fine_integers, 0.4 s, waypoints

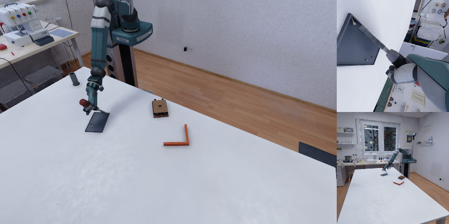R 240 -721 98, -37 -77 -52, 91 -42 -2, 0, tips 35 65 102, 20 40 65, 6 40 64. Base. Camera 942 -1101 780, -31 63 -71, 89 46 2
24001,-72072,9755,19920,12788,-11285,0,3463,6485,10240,2033,3979,6462,556,3999,6357,0,0,0

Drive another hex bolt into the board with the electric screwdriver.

22054,-73304,6867,22812,13429,-9917,0,3425,6559,10200,2148,4873,5783,487,4515,6079,18,-2,-2
